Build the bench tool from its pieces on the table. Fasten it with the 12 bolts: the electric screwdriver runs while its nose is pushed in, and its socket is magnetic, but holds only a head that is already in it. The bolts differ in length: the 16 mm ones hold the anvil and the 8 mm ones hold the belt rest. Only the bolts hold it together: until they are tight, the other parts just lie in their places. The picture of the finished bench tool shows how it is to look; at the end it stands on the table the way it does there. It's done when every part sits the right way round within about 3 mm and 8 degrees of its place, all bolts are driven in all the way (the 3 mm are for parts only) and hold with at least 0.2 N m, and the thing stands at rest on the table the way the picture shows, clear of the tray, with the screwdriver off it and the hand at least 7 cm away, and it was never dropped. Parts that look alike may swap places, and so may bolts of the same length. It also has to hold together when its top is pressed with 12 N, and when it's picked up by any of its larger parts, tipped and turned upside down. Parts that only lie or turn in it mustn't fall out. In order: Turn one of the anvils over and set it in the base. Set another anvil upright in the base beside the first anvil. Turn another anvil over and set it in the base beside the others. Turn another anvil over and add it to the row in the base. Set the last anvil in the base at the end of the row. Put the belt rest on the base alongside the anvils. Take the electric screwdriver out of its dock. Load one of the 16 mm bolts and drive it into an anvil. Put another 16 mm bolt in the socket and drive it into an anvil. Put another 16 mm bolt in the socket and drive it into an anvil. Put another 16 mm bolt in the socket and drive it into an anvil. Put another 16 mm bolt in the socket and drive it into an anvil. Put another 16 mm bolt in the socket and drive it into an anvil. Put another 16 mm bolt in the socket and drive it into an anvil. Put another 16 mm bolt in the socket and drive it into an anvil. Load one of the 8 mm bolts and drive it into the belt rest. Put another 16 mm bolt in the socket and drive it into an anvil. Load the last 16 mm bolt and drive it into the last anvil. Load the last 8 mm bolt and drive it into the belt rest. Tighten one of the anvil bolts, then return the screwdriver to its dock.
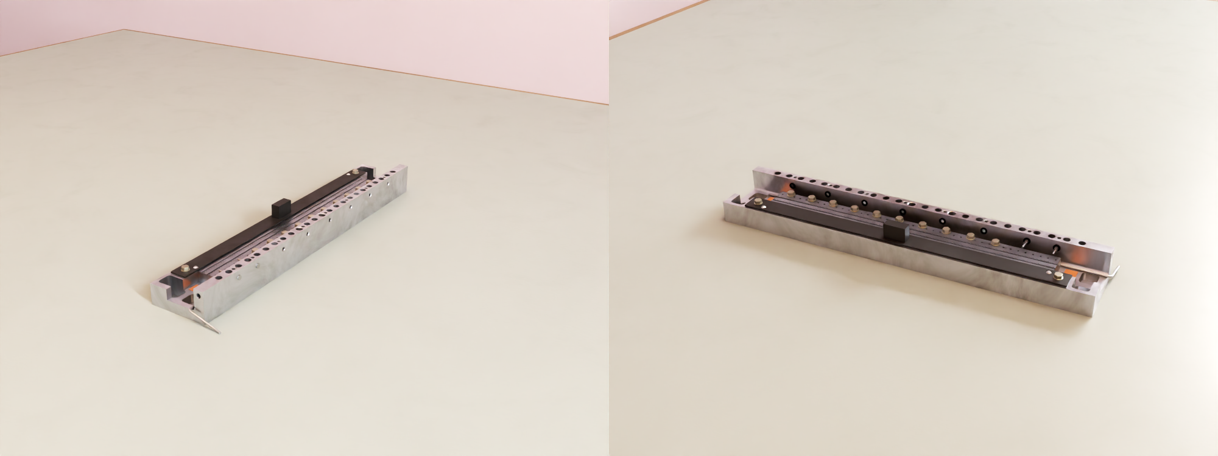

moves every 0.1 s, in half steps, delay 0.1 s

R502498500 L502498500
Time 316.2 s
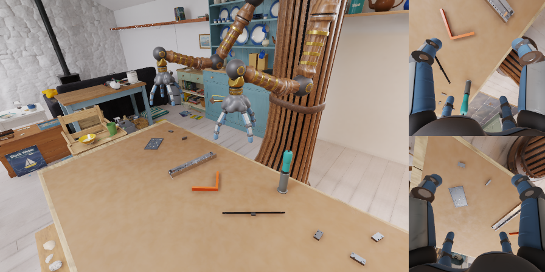C529 R432601568500600499546499411196t500390679i609500679m500609679r391500679e519556620 L530610461501600500454500589195t500610679i610500679m500390679r390500679e620574501

hold
hold
R504498499
L504500499
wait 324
B501499502
B507496510
B517490523
B527485537
B535481547
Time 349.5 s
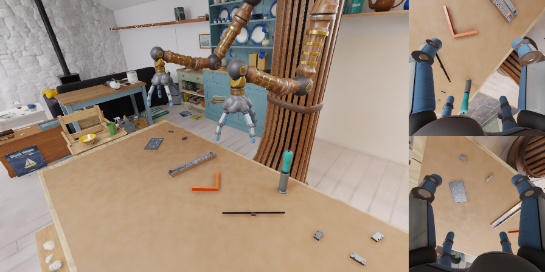C529 R428600559500600499550499414196t500390679i609500679m500609679r391500679e514556616 L531609456500600500450500586195t500610679i610500679m500390679r390500679e619574501

B540478552
B541477554
B538479552
B533482545
B524487534
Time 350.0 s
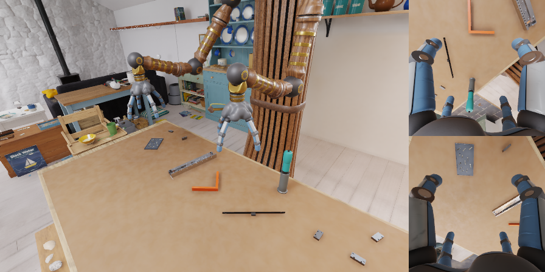C529 R408601520501600500566499425196t500390679i609500679m500609679r391500679e484556593 L529610439501600500434501575195t500610679i610500679m500390679r390500679e609574500

B514493521
hold
hold
hold
hold
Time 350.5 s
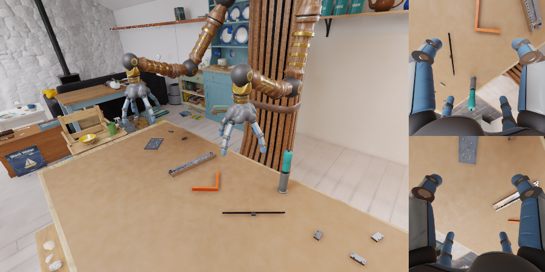C529 R407600509500600500570500428196t500390679i609500679m500609679r391500679e475556584 L532609434500600500430500572195t500610679i610500679m500390679r390500679e606574499

hold
hold
hold
hold
hold
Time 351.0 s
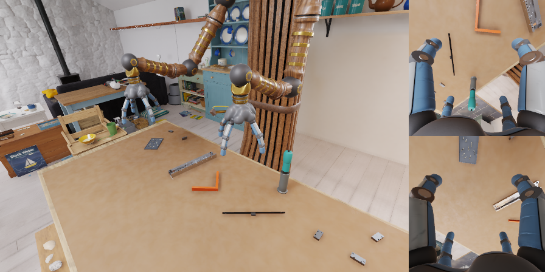C529 R406601508501600500570499428196t500390679i609500679m500609679r391500679e474556584 L531610434501600500430500572195t500610679i610500679m500390679r390500679e606574499

hold
hold
hold
hold
hold
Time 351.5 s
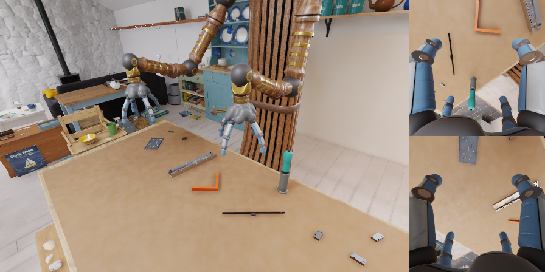C529 R406601509501600500570499428196t500390679i609500679m500609679r391500679e475556584 L531610434501600500430500572195t500610679i610500679m500390679r390500679e606574499

hold
hold
hold
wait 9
Le489500504
hold
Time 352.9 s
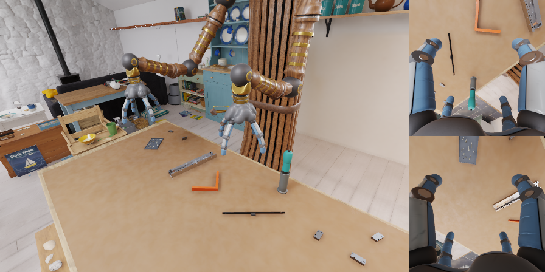C529 R406601509501600500570499428196t500390679i609500679m500609679r391500679e475556584 L531610434501600500430500572195t500610679i610500679m500390679r390500679e606574499

hold
hold
hold
Le489498504
hold
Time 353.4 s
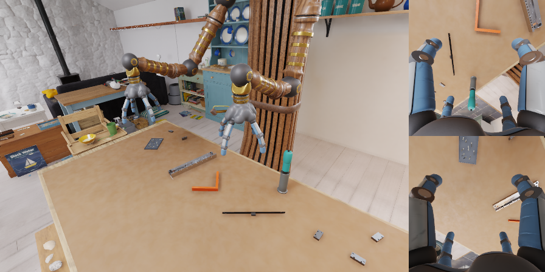C529 R406601509501600500570499428196t500390679i609500679m500609679r391500679e475556584 L531609434501600500430501572195t500610679i610500679m500390679r390500679e605574500

hold
Le487500505
hold
hold
Le487498505
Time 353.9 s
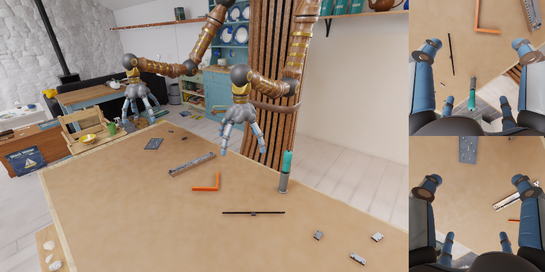C529 R406601509501600500570499428196t500390679i609500679m500609679r391500679e475556584 L531610434501600500430500572195t500610679i610500679m500390679r390500679e603574502

hold
hold
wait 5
Li507500497r493500497
Li519500491r481500491
Li525500487r475500487
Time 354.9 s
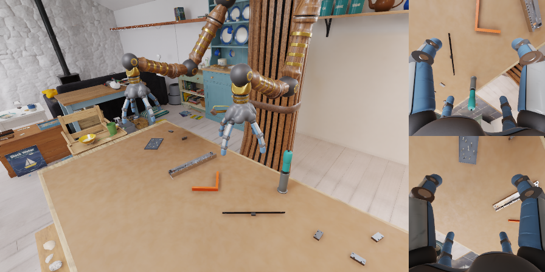C529 R406601509501600500570499428196t500390679i609500679m500609679r391500679e475556584 L531609434501600500430501572195t500610679i611500678m500390679r389500678e603574502

Li522500487r478500487
Li516500489r484500489
Li511500491r489500491
Li508500494r492500494
hold
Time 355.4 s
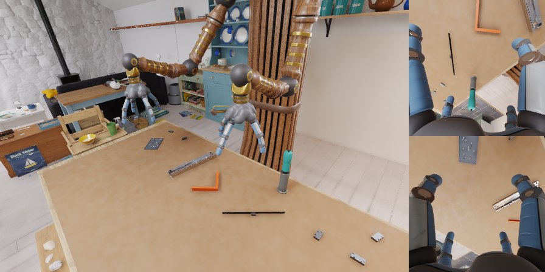C529 R406601509501600500570499428196t500390679i609500679m500609679r391500679e475556584 L531609434501600500430501572195t500610679i641500661m500390679r359500661e603574502

hold
hold
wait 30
L500498500
L498498500
L496496501498500502500
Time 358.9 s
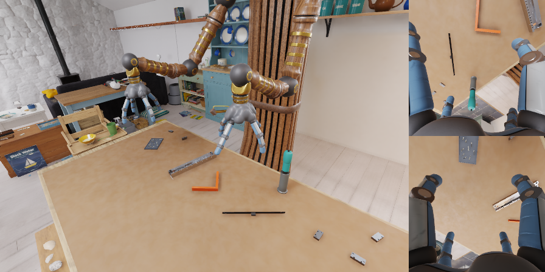C529 R406601509501600500570499428196t500390679i609500679m500609679r391500679e475556584 L531609434501600500430501572195t500610679i646500658m500390679r354500658e602574502

L494496501
L493496504498502502500
L490494502
L488494502498502502500
L486494503499502504500e494498491
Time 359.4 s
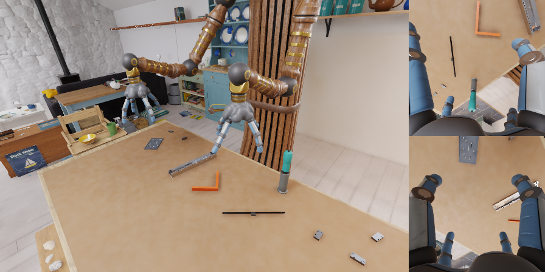C529 R406601509501600500570499428196t500390679i609500679m500609679r391500679e475556584 L529608434499600499431500572195t500610679i646500658m500390679r354500658e601573502

L484492503
L484490501499500504500
L480490504497502505500e492498493
L480490504497502505500
L480490502497502505500
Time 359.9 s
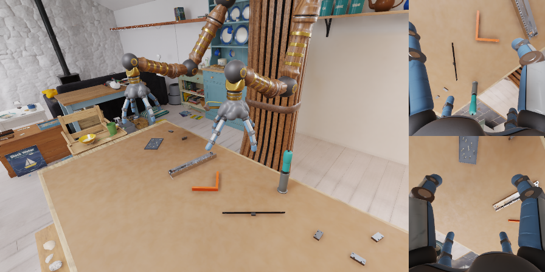C529 R406601509501600500570499428196t500390679i609500679m500609679r391500679e475556584 L523606435496600497432499573195t500610679i646500658m500390679r354500658e600573501

L476488503497502507500e491496488
L476488503497502507500
L478488503497502505500
L475486505497504505500e491498486
L476486503497504507500
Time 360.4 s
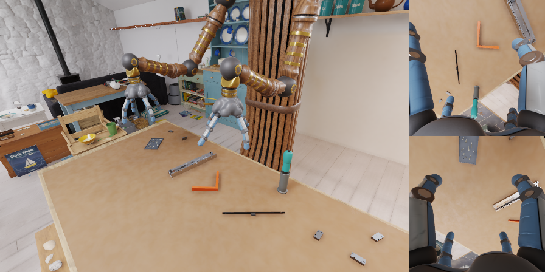C529 R406601509501600500570499428196t500390679i609500679m500609679r391500679e475556584 L516604435491599495433498574195t500610679i646500658m500390679r354500658e599573499

L478486501497502507500e495496485
L475486505497502507500
L477488505497502505500e494496483
L477488505497504505500
L478488503495504507500e496498482
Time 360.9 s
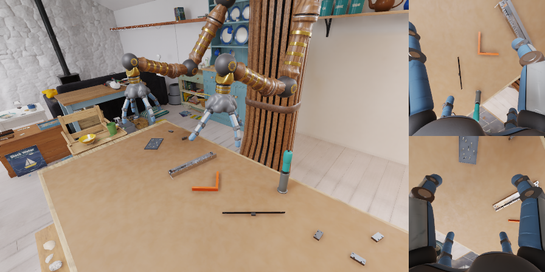C529 R406601509501600500570499428196t500390679i609500679m500609679r391500679e475556584 L508600437486599492436498576195t500610679i646500658m500390679r354500658e598572496

L477488505495504507500
L482488504497504505500e500496480
L481490506497504505500
L483492506497502505500e502496479
L483494508497504505500e503498477
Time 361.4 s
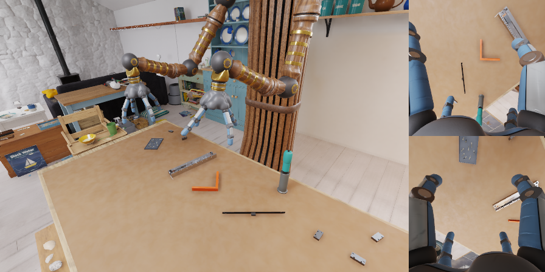C529 R406601509501600500570499428196t500390679i609500679m500609679r391500679e475556584 L501597438481598489439498579195t500610679i646500658m500390679r354500658e598571492

L487494505497504505500e504498479
L488496509497504505500e504496481
L490498508497504503500e506496480
L492502510498504502500e506496480
L494504511498504502500e508498480
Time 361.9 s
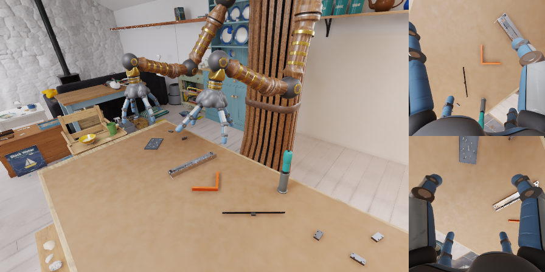C529 R406601509501600500570499428196t500390679i609500679m500609679r391500679e475556584 L496597439478597486441499581195t500610679i646500658m500390679r354500658e600571487

L496504511498504502500e510498479
L498506511498504502500e510496478
L498506511e512496477
L500506510500502502500e511496475
L502504508500502502500e512494471
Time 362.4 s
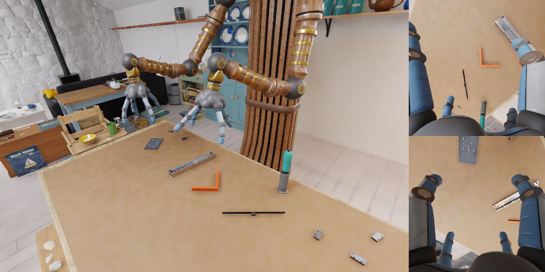C529 R406601509501600500570499428196t500390679i609500679m500609679r391500679e475556584 L494598443476596485444499583195t500610679i646500658m500390679r354500658e603571483

L503502503e513490463
L504496501502502502500e513488454
L508494498504500501500e514484448
L512490491504498501500e515480437
L518490488506498499500e518476431
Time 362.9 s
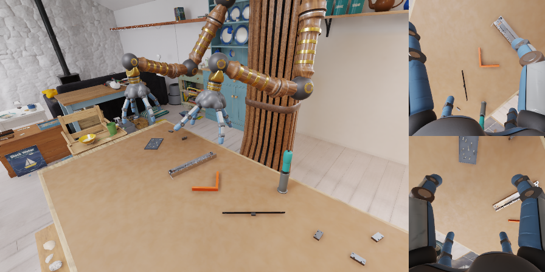C529 R406601509501600500570499428196t500390679i609500679m500609679r391500679e475556584 L495598443475596486444498583195t500610679i646500658m500390679r354500658e607568475

L526490486507498496500e520472430
L530492486507496496500e522470432
L534494485507496494500e523470436
L536496486507496492500e524470440
L538498488507496492500e523468444
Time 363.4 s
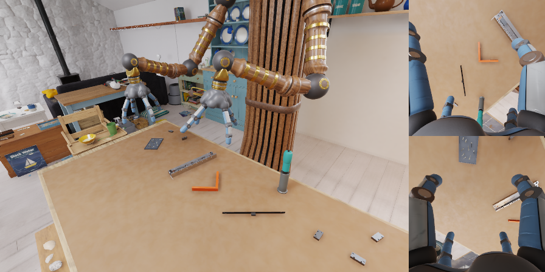C529 R406601509501600500570499428196t500390679i609500679m500609679r391500679e475556584 L501597440478597490442496581195t500610679i646500658m500390679r354500658e615562458

L543500489507494492500e524470448
L545502489506494491500e525470454
L543504491506494491500e522470459
L543504493506494491500e520472461
R502500502 L543504493506496491500e521474465
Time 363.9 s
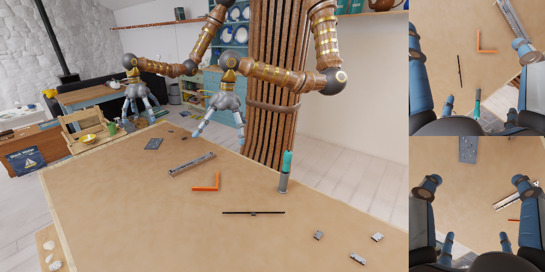C529 R406601509501600500570499428196t500390679i609500679m500609679r391500679e475556584 L513598437487599494436496577195t500610679i646500658m500390679r354500658e623555446

L543504493506496491500e520474469
L542506493504494491500e517476472
L538506496504494491500e515480476
L534504497505496493500e512482479
L530504498505496493500e510482481
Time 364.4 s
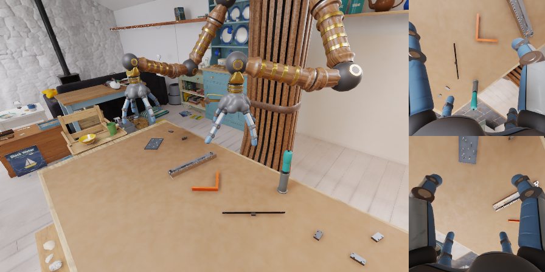C529 R406601509501600500570499428196t500390679i609500679m500609679r391500679e475556584 L524600435495600498432498574195t500610679i646500658m500390679r354500658e630549439

L528504496503496493500
L522502499503498495500e506488489
L518500500501498496500
L514500499
Le498494492
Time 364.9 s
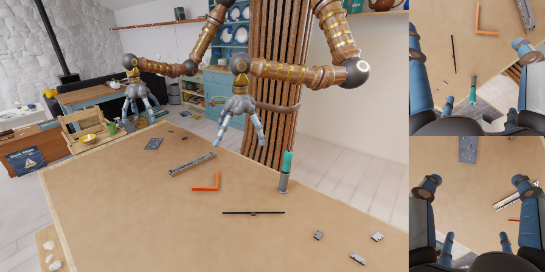C529 R406601509501600500570499428196t500390679i609500679m500609679r391500679e475556584 L530601434500600499430500572195t500610679i646500658m500390679r354500658e634546436

hold
L502498502
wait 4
Ri503500499r497500499
Ri513500494r487500494
Ri523500489r477500489
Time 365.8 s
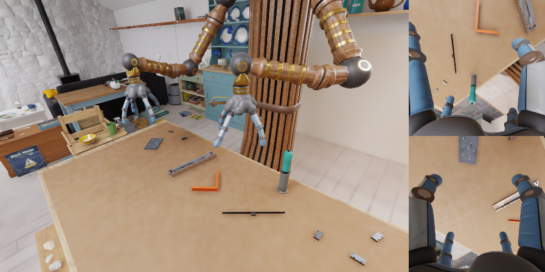C529 R406601509500600500570499428196t500390679i611500678m500609679r389500678e475556584 L531601434500600500430500572195t500610679i646500658m500390679r354500658e635545436

Ri526500486r474500486
Ri521500486r479500486
Ri514500489r486500489
Ri505500495r495500495
Ri505500496r495500496
Ri505500496r495500496
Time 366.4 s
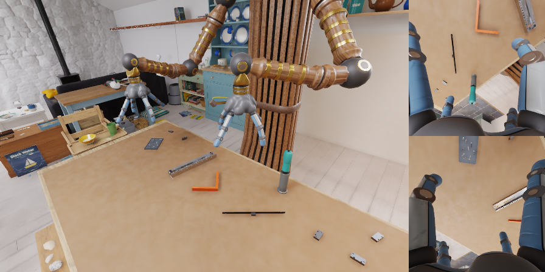C529 R406601509500600500570499428196t500390679i640500663m500609679r360500663e475556584 L531601434500600500430500572195t500610679i646500658m500390679r354500658e635545436

hold
Ri504500496r496500496
hold
hold
hold
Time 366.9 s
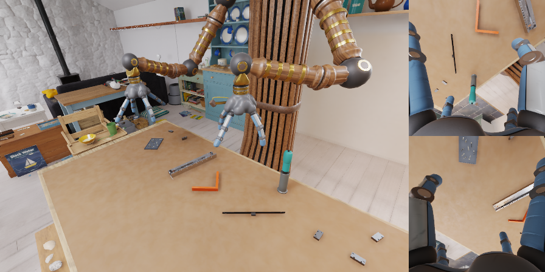C529 R406601509501600500570499428196t500390679i645500658m500609679r355500658e475556584 L531601434500600500430500572195t500610679i646500658m500390679r354500658e635545436

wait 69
Rt500501500
R504502509500504500500t500503501m500496501
R504510520500508500500t500511503i495500504m500485504r505500504
R507520531500512500500t500520505i493500506m500470507r507500506
R507528543500518500500t500532504i492500506m500452504r508500506
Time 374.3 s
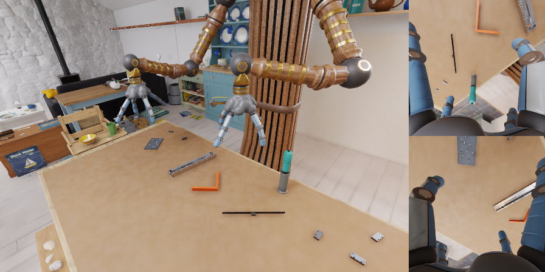C529 R407603511501600500567499426183t500398681i644500659m500600682r356500659e476557585 L531601434500600500430500572195t500610679i646500658m500390679r354500658e635545436

R509534553500522500500i492500506m500463501r508500506
R512538559500524500500t500524498i492500506m500465495r508500506
R513540561500526500500t500515495i492500505m500478490r508500505
R513540563500526500500t500499495i510500492m500515495r490500493
R513540561502526502500t500488497i512500491m500529499r488500491
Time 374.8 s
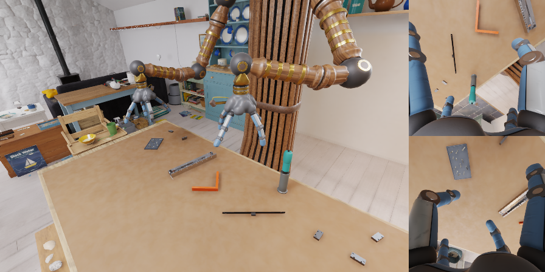C529 R409613526501600499549499413090t500436681i632500668m500546678r368500668e487564590 L531601434500600500430500572195t500610679i646500658m500390679r354500658e635545436

R513542561502526502500i510500493m500527501
R513544561502526500500t500507500i505500496m500500499r495500496
R513542561500526500500t500501500m500500499
R514540558500526500500t500507499i499500500m500489499r501500501
R514540556500526500500t500501499i501500499m500499500r501500500
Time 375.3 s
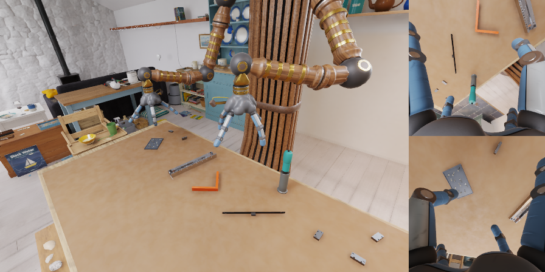C529 R412625542501600499525499403121t500429679i645500658m500569678r354500657e500569594 L531601434500600500430500572195t500610679i646500658m500390679r354500658e635545435

R512542557502524502500t500505500m500497501r500500499
R512542557502524502500i501500499m500496500r499500499
R512542559502526500500t500512498i496500504m500482497r503500503
R512540559500526500500t500524494i493500506m500464490r505500504
R511540561500526502500t500526494i492500506m500465490r508500506
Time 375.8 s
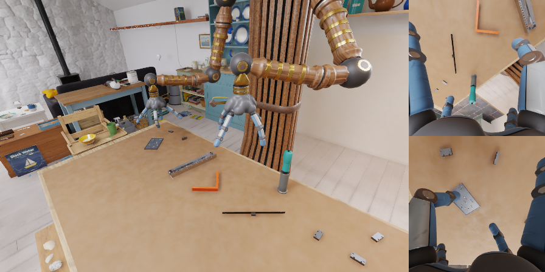C529 R415637558501600499501499400096t500440678i644500659m500555677r356500659e511572596 L531601434500600500430500572195t500610679i646500658m500390679r354500658e635545435

R510540559500526502500t500536489i492500506m500457482r508500506
R511538561502526500500t500500503i507500494m500509506r494500495
R513540561502526500500t500489507i509500493m500519509r493500495
R510538559500526502500t500493498m500516499r492500494
R512538557500524502500t500499497m500508501
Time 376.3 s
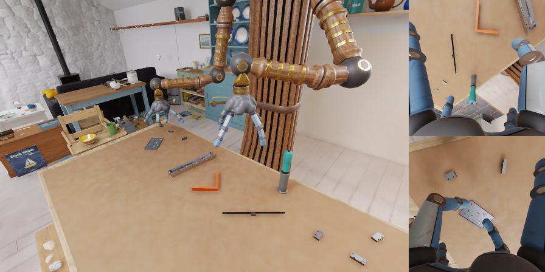C529 R417648574500600499476499403061t500458677i645500659m500538675r356500659e519574596 L531601434500600500430500572195t500610679i646500658m500390679r354500658e635545435

R512538559500524500500t500502495m500499495
R510538559502526500500t500503494m500497494
R510536555502524500500t500506490m500492491
R512534548500522502500t500504493m500496494
R511528541500518502500t500507497m500496498
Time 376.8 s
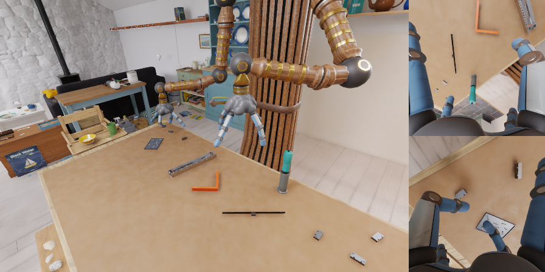C529 R420658590500600499454500411048t500466665i646500658m500533664r354500658e523575597 L531601434500600500430500572195t500610679i646500658m500390679r354500658e635545435

R509522535500514500500t500507499m500495499
R506514527500512500500t500507500m500495500
R504512520502508500500t500502500m500498500
R502508512502504500500t500498499i497500502m500492496r502500501
Rt500510491i493500506m500479487r505500504
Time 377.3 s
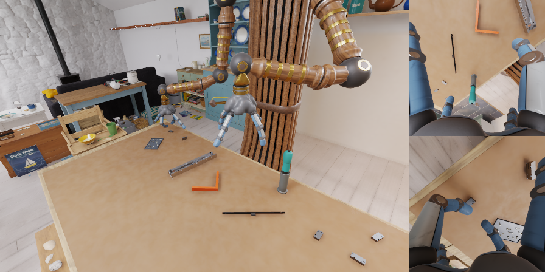C529 R422664597500600500444500417036t500473663i646500658m500528663r354500658e524575597 L531601434500600500430500572195t500610679i646500658m500390679r354500658e634545435

Rt500515489i492500506m500475483r508500506
Rt500511493i492500506m500484490r508500506
Rt500493507i506500495m500515511r495500496
hold
Rt500491507
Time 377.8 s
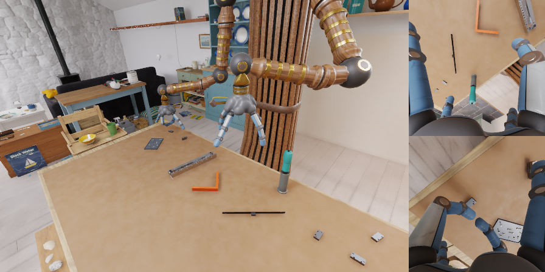C529 R422664597500600500444500417015t500480659i641500661m500514656r358500661e524575598 L531601434500600500430500572195t500610679i646500658m500390679r354500658e634545435

Rm500507503
hold
hold
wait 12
R501502504
R500514510
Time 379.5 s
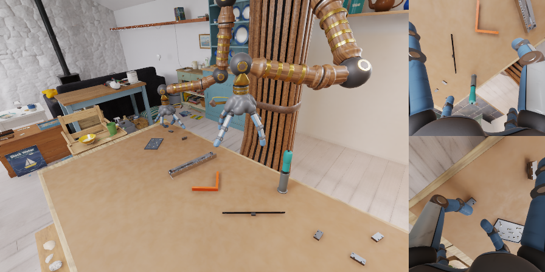C529 R422664597500600500444500417032t500474663i646500658m500526663r354500658e524575598 L531601434500600500430500572195t500610679i646500658m500390679r354500658e634545435

R497526517500502502500
R499534523
R499536523498502500500
R499534516
R501528512
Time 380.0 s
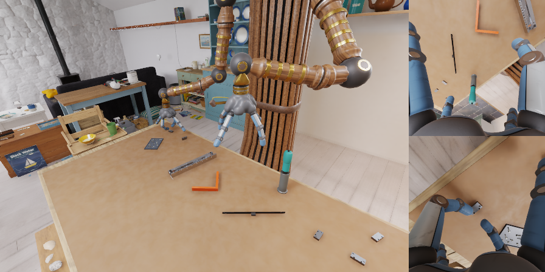C529 R421673602500600499443499418032t500474663i646500658m500526663r354500658e522574599 L531601434500600500430500572195t500610679i646500658m500390679r354500658e634545435

R504524507
R503520503
R502516502
R502512502
hold
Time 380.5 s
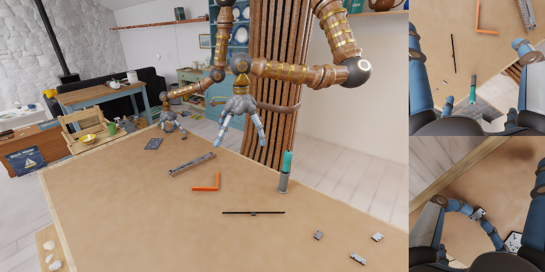C529 R421679603500600499443499418032t500474663i646500658m500526663r354500658e519574600 L531601434500600500430500572195t500610679i646500658m500390679r354500658e634545435

hold
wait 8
Rt500502500m500498500
Rt500505500m500495500
hold
Rt500505500m500495500
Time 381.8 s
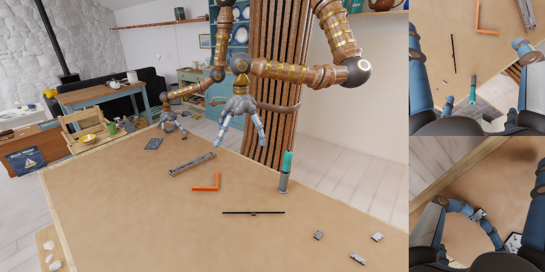C529 R421679603500600499443499418026t500478663i646500658m500523663r354500658e519574600 L531601434500600500430500572195t500610679i646500658m500390679r354500658e634545435

Rt500505500m500495500
Rt500505500m500495500
Rt500505500m500495500
Rt500505500m500500499
Rt500501499m500497498
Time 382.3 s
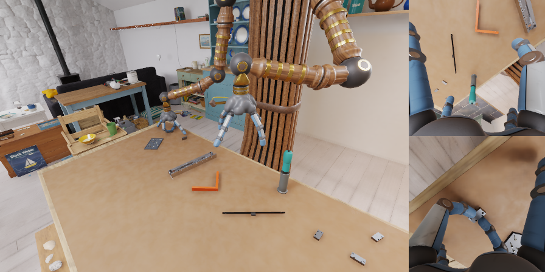C529 R421679603500600499443499418014t500484663i646500658m500518664r354500658e519574600 L531601434500600500430500572195t500610679i646500658m500390679r354500658e634545435

Rt500503497i496500503m500494496r503500503
Ri493500505m500493497r505500504
Ri493500506
Rr504500503
Ri496500503r505500504
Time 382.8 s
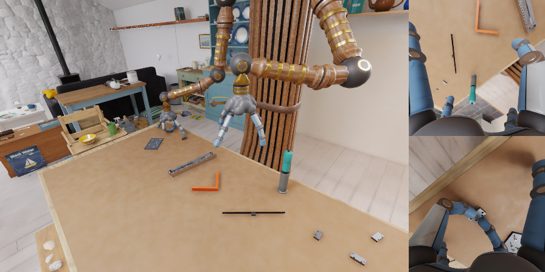C529 R421679603500600499443499418013t500484663i640500663m500517663r359500662e519574600 L531601434500600500430500572195t500610679i646500658m500390679r354500658e634545435

Rt500504497i496500503m500494496r506500504
Rt500505497i495500503m500493496r506500504
Rt500505496i495500503m500492495r505500504
Rt500506496i495500503r504500503
Ri496500503m500491494r505500503
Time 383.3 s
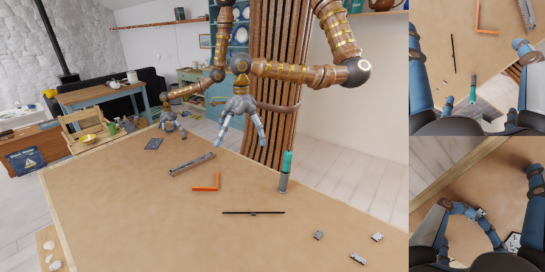C529 R421679603500600499443499418013t500484663i632500668m500517663r366500667e519574600 L531601434500600500430500572195t500610679i646500658m500390679r354500658e634545435

Rt500507495i496500503m500490493
Ri495500503m500489493r505500503
Rt500508494i495500503m500488492r506500503
Ri494500503r507500504
Rt500509494i494500504m500487491r507500504
Rt500509493i493500504m500486490
Rt500510493i492500504r507500504
Rt500510492m500485489r508500505
Ri491500505
Ri492500504r509500505
